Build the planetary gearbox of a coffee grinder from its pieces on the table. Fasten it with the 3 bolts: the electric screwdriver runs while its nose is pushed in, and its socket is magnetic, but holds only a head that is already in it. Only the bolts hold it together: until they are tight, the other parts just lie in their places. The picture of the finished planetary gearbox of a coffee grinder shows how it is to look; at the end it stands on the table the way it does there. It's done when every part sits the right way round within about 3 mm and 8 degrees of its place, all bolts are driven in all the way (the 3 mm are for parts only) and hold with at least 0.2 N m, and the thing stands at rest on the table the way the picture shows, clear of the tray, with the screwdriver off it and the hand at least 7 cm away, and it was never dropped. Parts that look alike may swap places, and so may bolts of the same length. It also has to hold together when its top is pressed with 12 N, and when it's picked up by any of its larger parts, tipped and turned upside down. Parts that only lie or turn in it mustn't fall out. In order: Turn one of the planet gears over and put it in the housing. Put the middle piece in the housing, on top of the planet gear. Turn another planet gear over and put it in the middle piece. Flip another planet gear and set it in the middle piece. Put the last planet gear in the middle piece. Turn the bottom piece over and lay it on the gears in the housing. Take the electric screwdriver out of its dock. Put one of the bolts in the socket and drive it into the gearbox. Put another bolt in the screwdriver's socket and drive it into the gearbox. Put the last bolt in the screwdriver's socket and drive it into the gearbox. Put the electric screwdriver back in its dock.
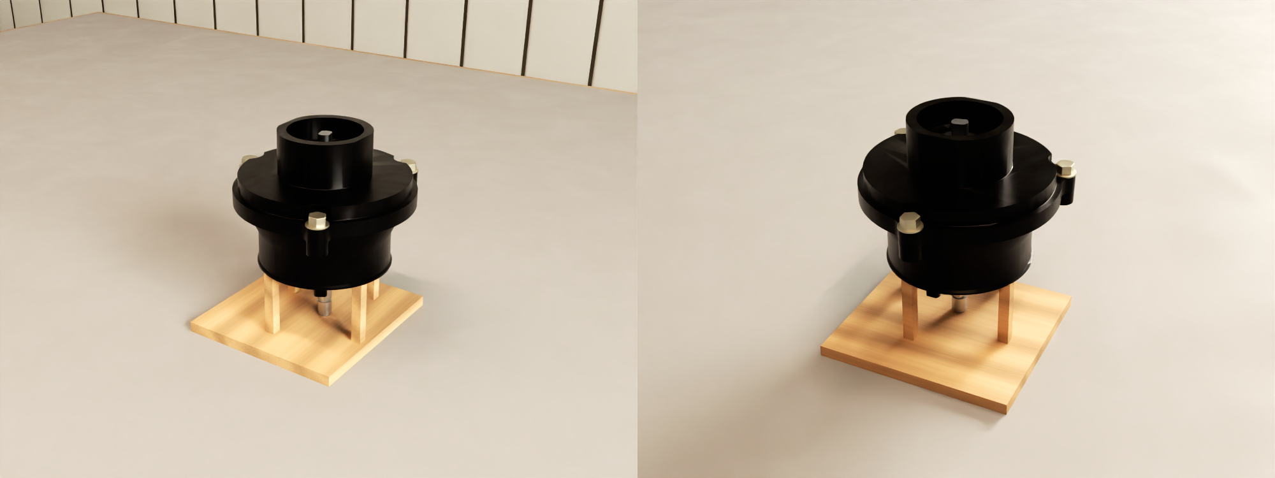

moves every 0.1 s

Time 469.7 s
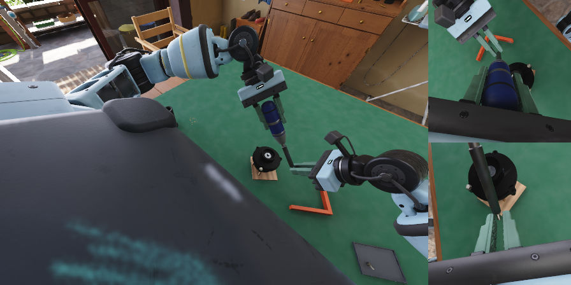C555 R563610302459582539570501572016e611569208 L543579320547571448414551493037e442558347 E545555

hold
hold
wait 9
R501499500
R502497499 L499497501
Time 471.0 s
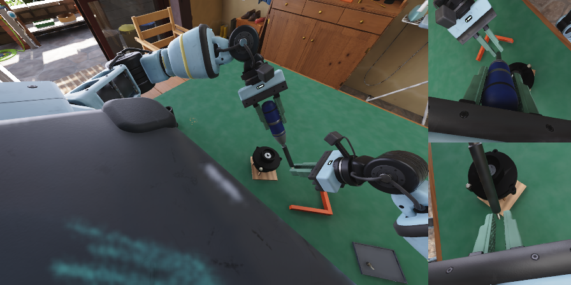C555 R564610302458582539570501572014e611569207 L543578320547571448414551493037e442557347 E545555

R503494497 L498496502
R503491495 L497494503500500500500
R502488495502501502500 L498492503501499502500
R497487497506503504500 L501489503503498505500
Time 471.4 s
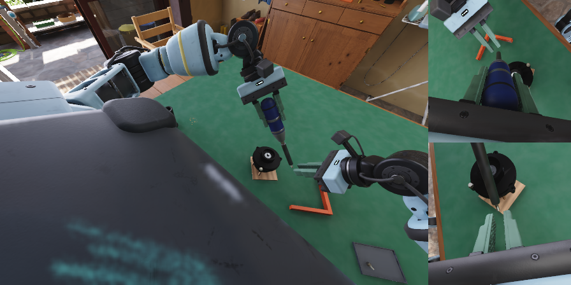C555 R565606300458581540570501571014e612568205 L542576321546572449414550493037e442556348 E545555

R491489500509506506486 L506489501505496509500
R484492503513508509500 L512489498508493513500
R477495506516509512500 L517488495511492517500
R473496509518510514500 L520485492513490520500
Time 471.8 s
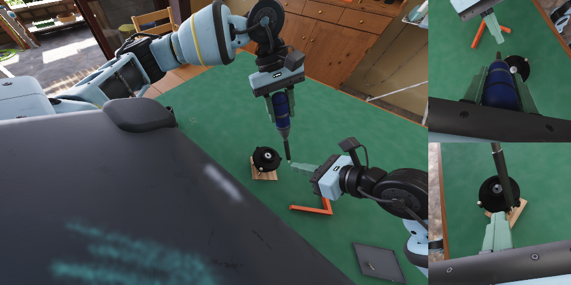C555 R558602302454566559578499563000e612575198 L547572321534586462406533489037e455548349 E545555

R473498511517510513500 L522485492514489520500
R475500514514508511500 L522487492514489519500
R478503517510505508500 L520491493513490516500
R483506518505503504500 L516497494511492512500
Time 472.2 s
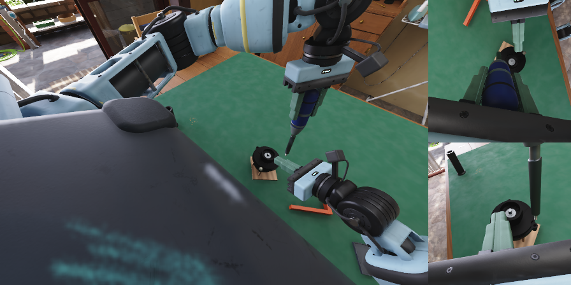C555 R547603308452544576585501553000e604588196 L556567318511598484403507478037e478535344 E545555

R488507516502502502500 L511503496509494509500
R492506513 L507508498505496505500
R495504509e497501508 L503511499502498502500
R497503505 L500512499
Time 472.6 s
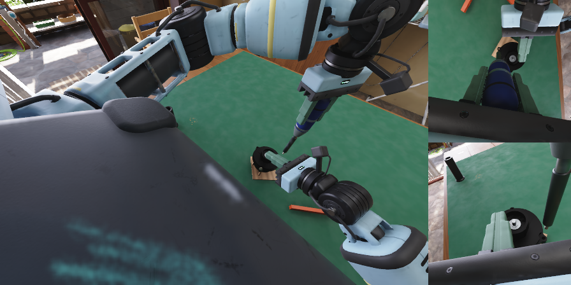C555 R543605313453542577586501552000e600591201 L559570316502600493404501471037e486533340 E545555

L500509499
L500506499
L500503499
L500501500500500501500
